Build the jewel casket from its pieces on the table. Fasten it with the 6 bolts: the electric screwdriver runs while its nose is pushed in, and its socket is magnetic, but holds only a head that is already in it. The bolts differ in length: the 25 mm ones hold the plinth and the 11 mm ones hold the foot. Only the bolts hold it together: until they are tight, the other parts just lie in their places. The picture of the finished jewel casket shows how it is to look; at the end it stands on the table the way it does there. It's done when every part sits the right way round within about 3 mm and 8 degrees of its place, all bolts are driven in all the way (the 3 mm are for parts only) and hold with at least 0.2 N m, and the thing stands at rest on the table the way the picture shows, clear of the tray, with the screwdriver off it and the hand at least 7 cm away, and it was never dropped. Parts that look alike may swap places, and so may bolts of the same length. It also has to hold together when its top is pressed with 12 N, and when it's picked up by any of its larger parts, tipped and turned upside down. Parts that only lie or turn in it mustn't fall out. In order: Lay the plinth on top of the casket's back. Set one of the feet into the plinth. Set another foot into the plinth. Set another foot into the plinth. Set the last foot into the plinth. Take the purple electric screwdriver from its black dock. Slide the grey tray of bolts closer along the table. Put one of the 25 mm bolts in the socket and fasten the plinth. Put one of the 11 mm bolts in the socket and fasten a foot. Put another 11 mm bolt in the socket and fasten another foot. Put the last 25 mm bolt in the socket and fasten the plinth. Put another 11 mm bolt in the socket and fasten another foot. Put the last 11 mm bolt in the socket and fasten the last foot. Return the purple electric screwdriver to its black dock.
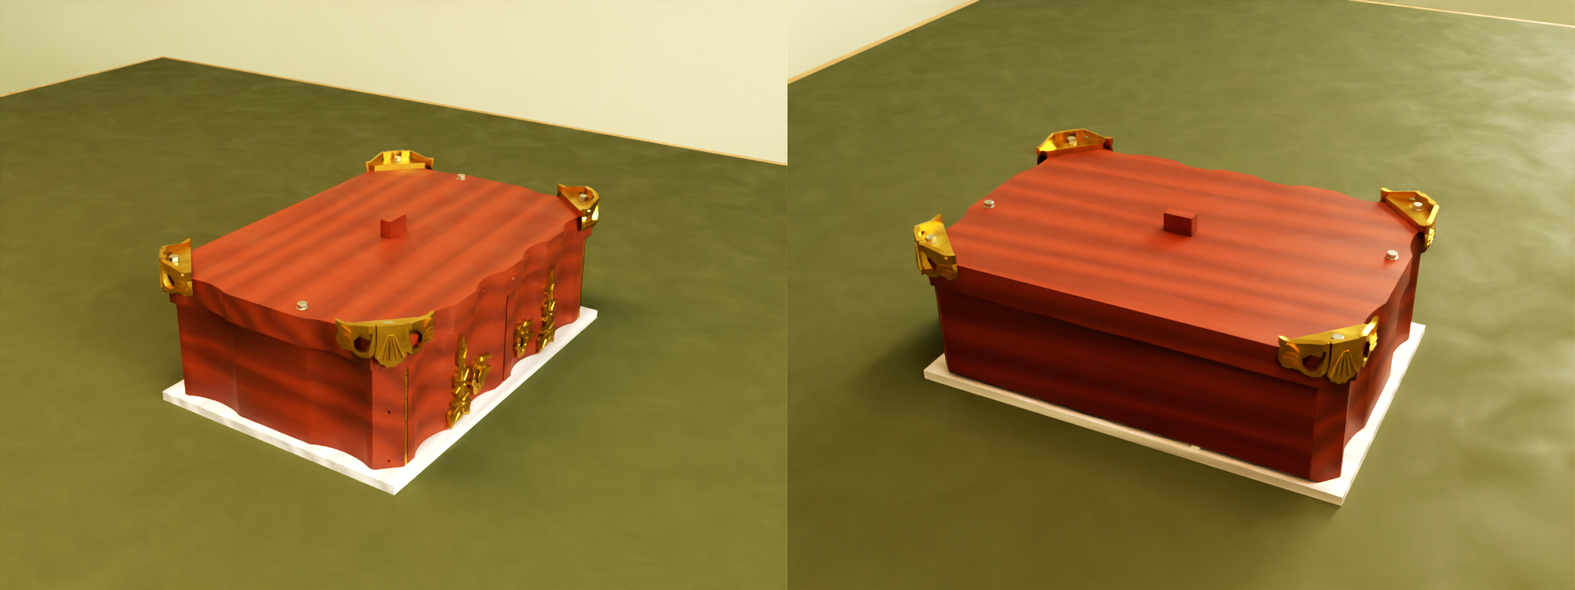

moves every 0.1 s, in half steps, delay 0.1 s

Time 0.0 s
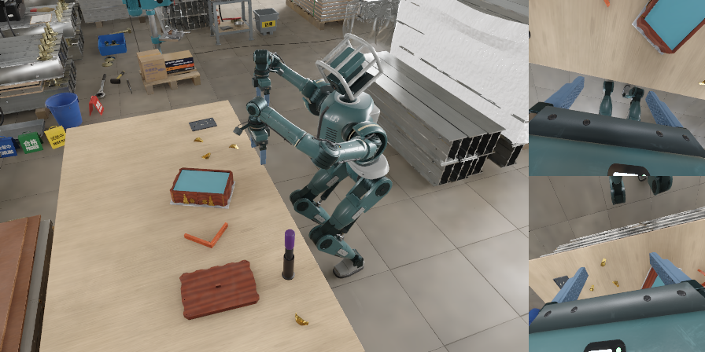C540 R494718647501600500531499405110e505697713 L489725552500600500468500595110e550700519

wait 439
B501503504
B504510514
B507518525
B509525535
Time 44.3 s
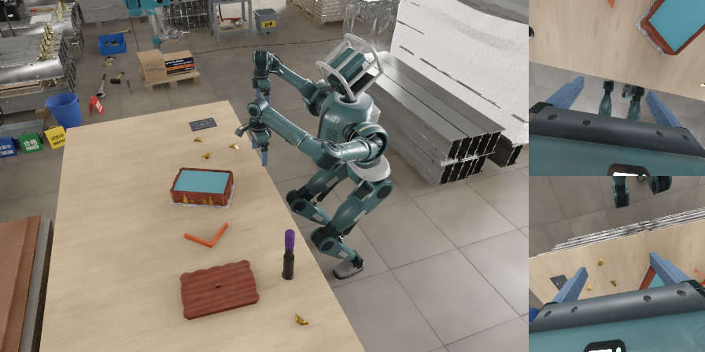C540 R494718642501600499533499406110e503697710 L491724547500600499466500594110e551700517

B511530542
B512533546
B512533546
B511531543
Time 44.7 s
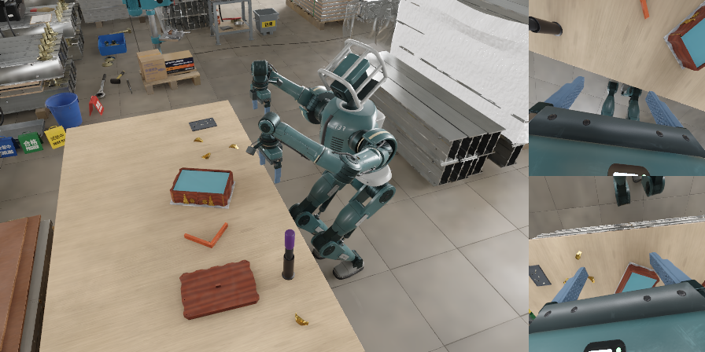C540 R492718615501600500545499411110e494697686 L502725520500600500455500589110e564700499

B509527539
B507521530
B505513519
B503506509
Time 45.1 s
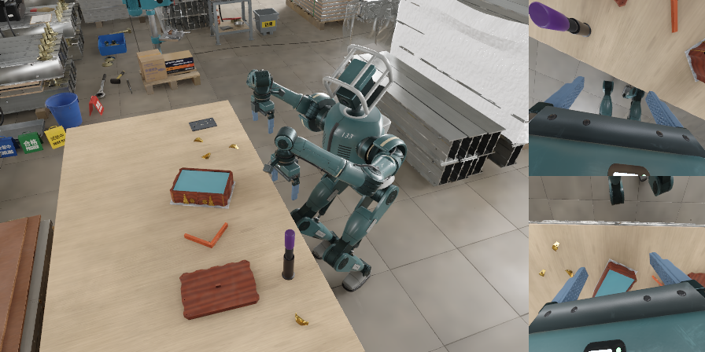C540 R495718593501600500554500416110e488697661 L514725500500600500446500584110e579700484

B504505509
B508511519
B514520532
B519527543
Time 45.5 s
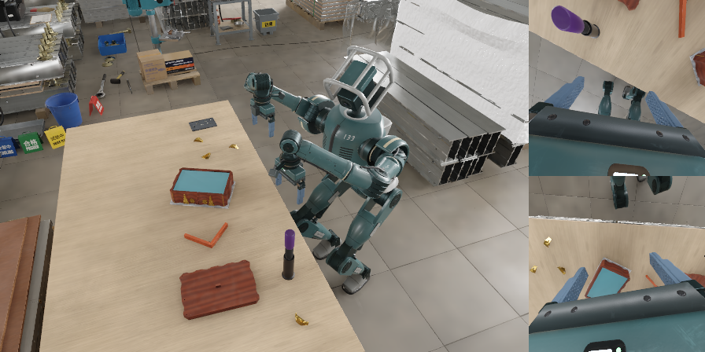C540 R495718584501600499558499418110e486697653 L518724492500600499442500581110e584700479

B522531550
B522532552
B521531549
B518527542
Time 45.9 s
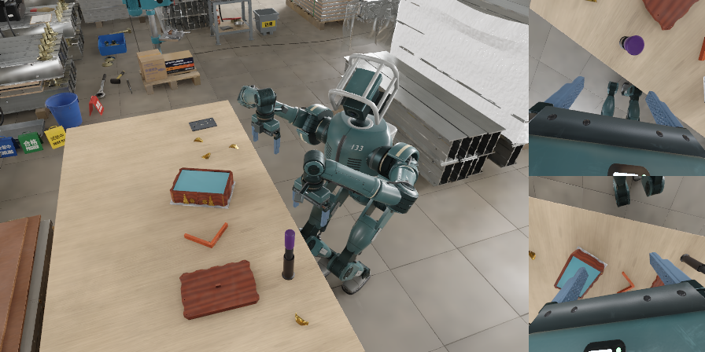C540 R498718553501600500569499428110e479697622 L534725465500600500431500572110e601700464

B514519531
B508510518
B504505510
B509508516
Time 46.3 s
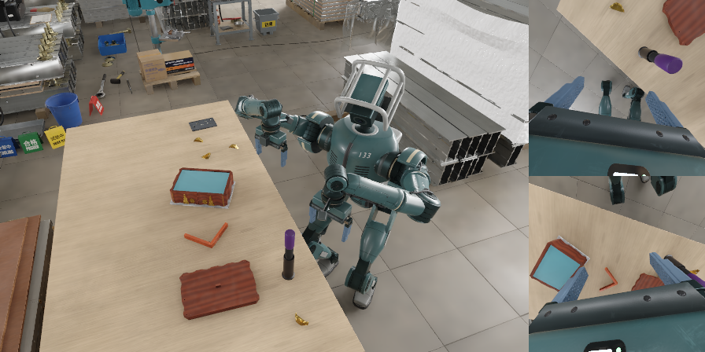C540 R502718536501600500575500433110e478697599 L545725451500600500425500566110e614700454

B519516533
B529525551
B535530561
B536531561
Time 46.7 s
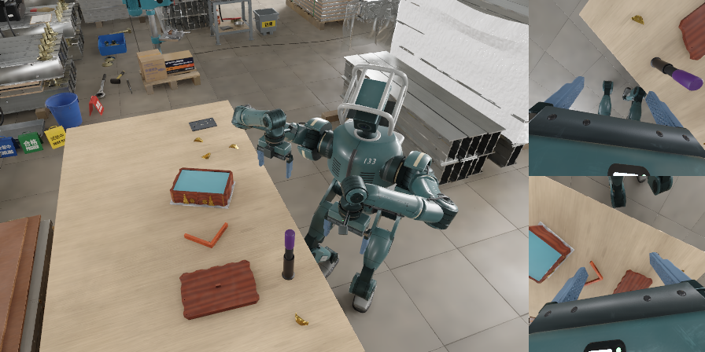C540 R506718514501600500581499442110e475697579 L559725435500600500418500557110e624700446

B532527555
B524521543
B513511524
hold
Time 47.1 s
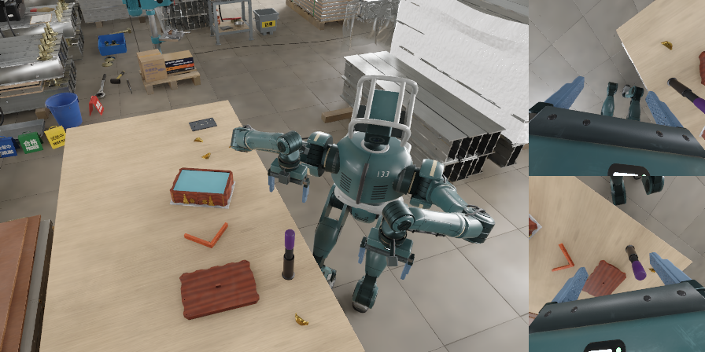C540 R516718484501600501589500455110e476697541 L580725413500600500411500545110e644700434

hold
hold
hold
hold
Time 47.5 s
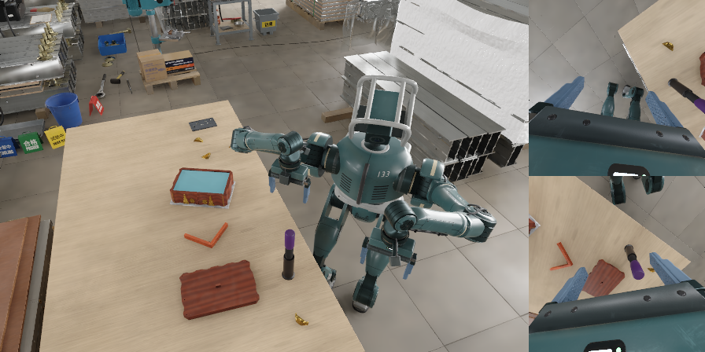C540 R516718484501600500589499455110e476697538 L580725414500600500411500545110e646700433

hold
hold
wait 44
R498500499500500500460
R484496491500506500460
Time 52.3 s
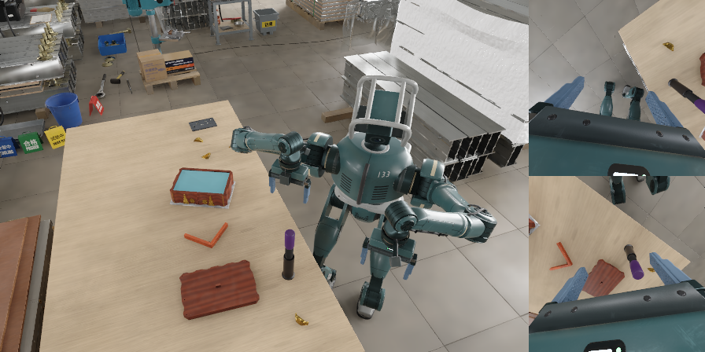C540 R516718484501600500589499455110e476697538 L580725414500600500410500545110e646700433

R466494479500512500460e502492505
R445496464500520500460e507480511
R429500455500526500460e511470513
R420508450500532500460e514470508
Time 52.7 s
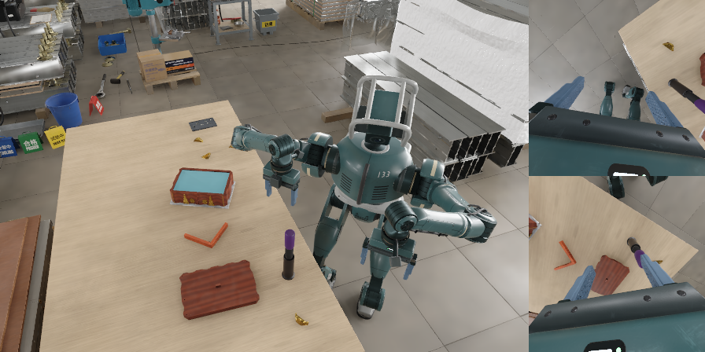C540 R507717479501600500584499445077e477695539 L580725414500600500410500545110e646700433

R415516447499534502460e515472502
R412528448499534502467
R413534446499534502500e505504475
R415544447500534500500
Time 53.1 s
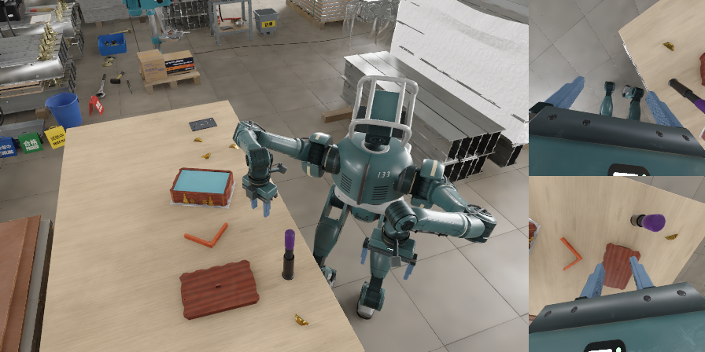C540 R489721468501600500568499427041e480690539 L580725414500600500410500545110e646700433

R420548450499532502500
R425556453499530502500
R430562453499530502500
R433570455499528502500
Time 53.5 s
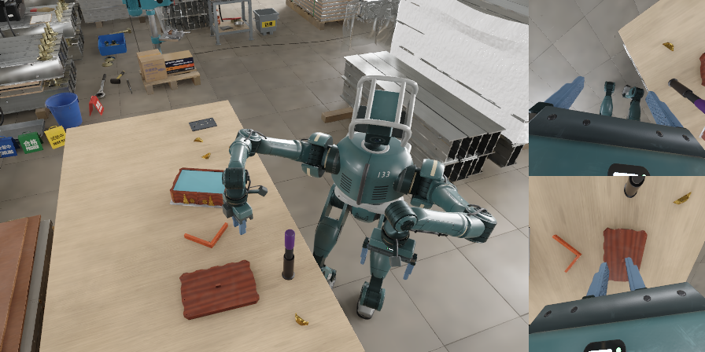C540 R473731458501600500549500413030e480694531 L580725414500600500410500545110e646700433

R439576458497524501500
R443582463498522499500
R450586467500520500500
R458582472499516502500
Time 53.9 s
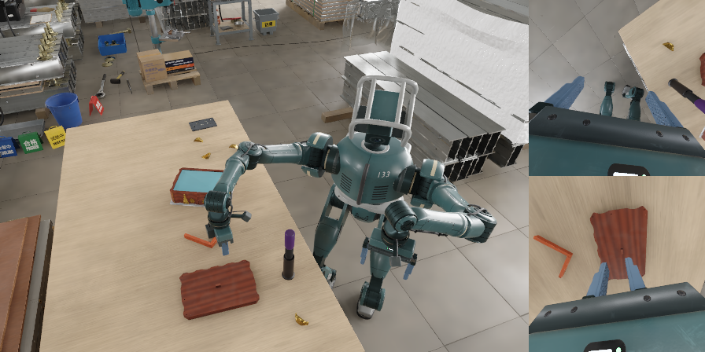C540 R460747450501600500533499406030e481702522 L580725414500600500410500545110e646700433

R469572478499512502500
R477558484500508500500
R484544488500506500500
R492524493
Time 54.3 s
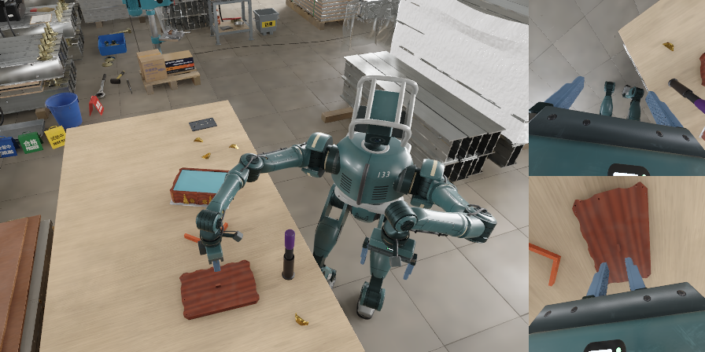C540 R453761446501600500525500403030e482710515 L580725414500600500410500545110e646700433

R497510498
hold
hold
hold
hold
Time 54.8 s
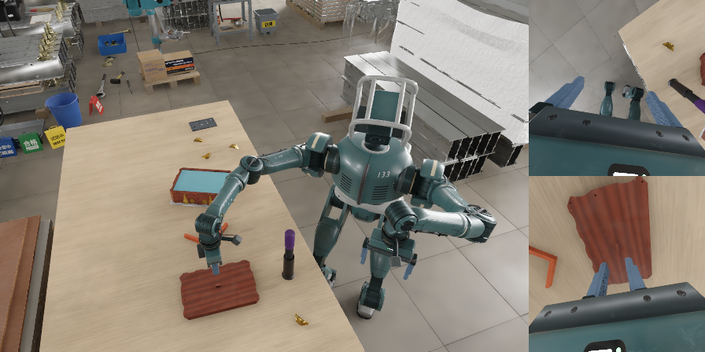C540 R452763445501600500524499403030e483712514 L580725414500600500410500545110e646700433

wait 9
R500504500
R501522498
R501544498
R501564498
R501574498
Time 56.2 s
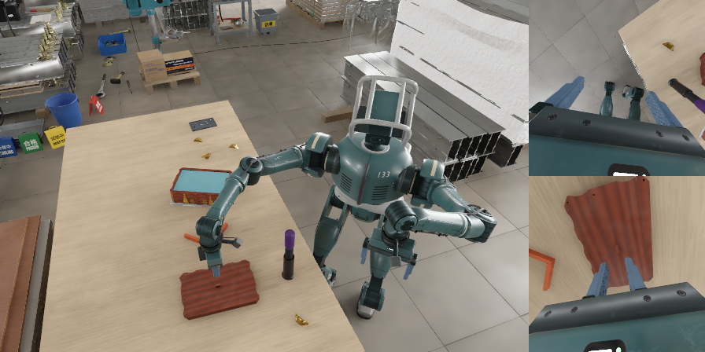C540 R453768445501600500524499403030e482714514 L580725414500600500410500545110e646700433

R501572498
R501564498
R501550498
R501536498
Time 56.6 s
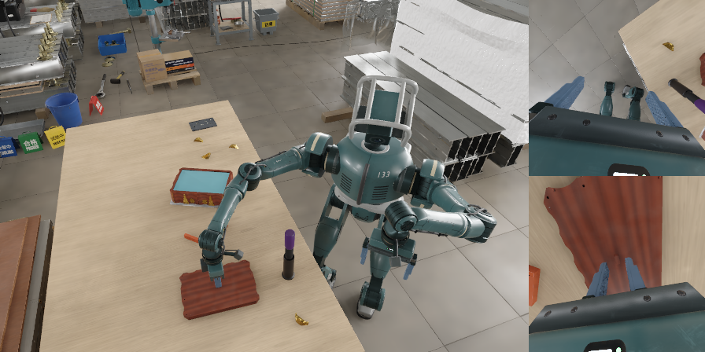C540 R453783445501600500524499403030e481721514 L580725414500600500410500545110e646700433

R500518500
hold
hold
hold
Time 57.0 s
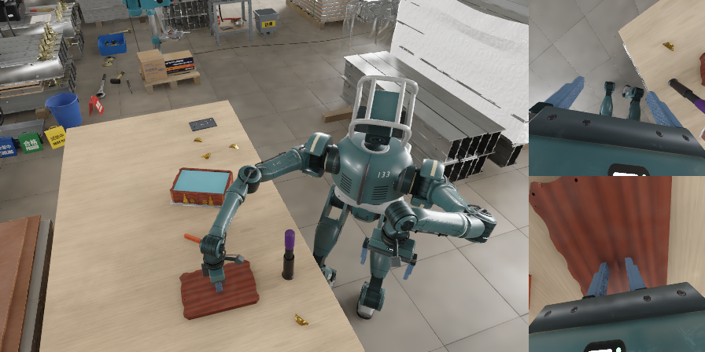C540 R453788444501600500524499403030e481723514 L580725414500600500410500545110e646700433

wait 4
R500504500
R500510500
R500512500
R501512498
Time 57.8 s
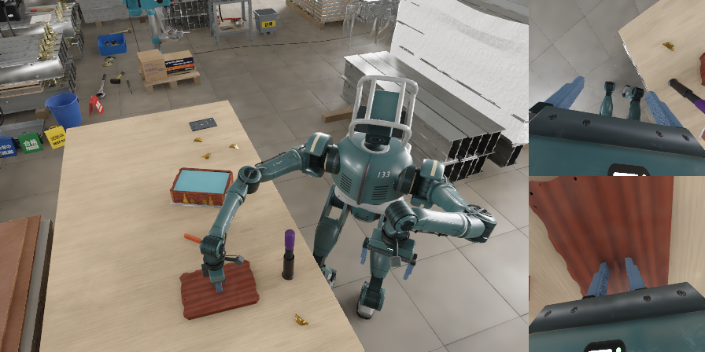C540 R453789445501600500524499403030e481724514 L580725414500600500410500545110e646700433

R500512500
R500500500
hold
hold
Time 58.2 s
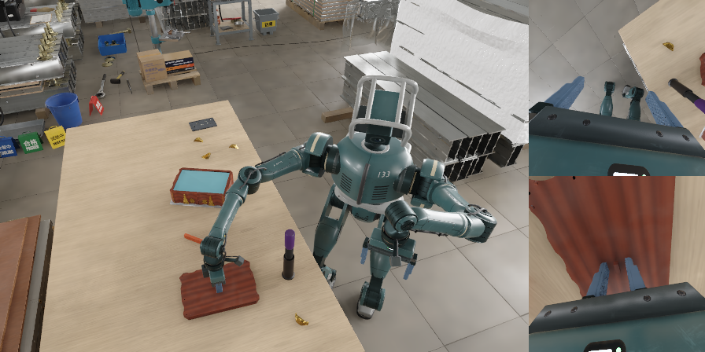C540 R453789444501600500524500403030e481724513 L580725414500600500410500545110e646700433

hold
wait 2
R499500502500500500470
hold
hold
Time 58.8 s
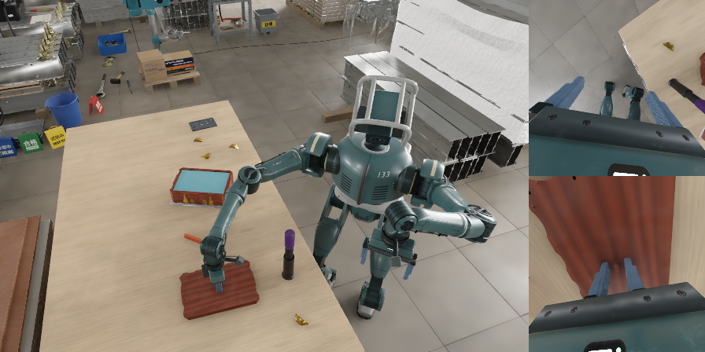C540 R453789445501600500524499403022e481724514 L580725414500600500410500545110e646700433

hold
hold
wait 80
R499494502
R499474502
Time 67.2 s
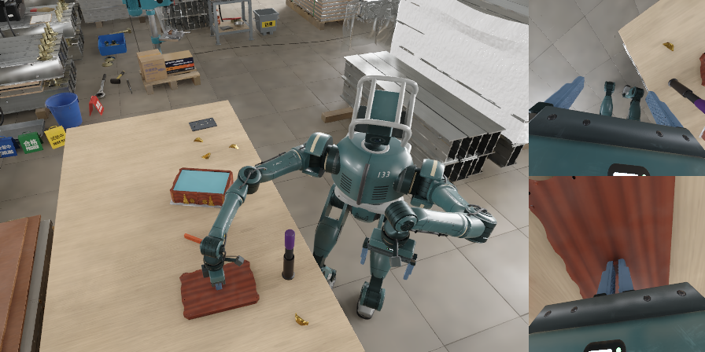C540 R453789445501600500524499403007e481724514 L580725414500600500410500545110e646700433

R498448503500504500500
R494420510499514497500
R488416525499526493500
R481428542500538491500
